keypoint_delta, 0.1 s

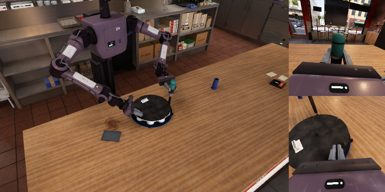R -24 864 849, 77 63 4, 3 2 -100, 5. L 185 710 933, 32 1 -95, -95 -1 -32, 36. Base. Camera 928, 0 64 77, 100 0 0

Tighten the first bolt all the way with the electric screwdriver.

R499507501496503505496504496 L502507500533500512467499490
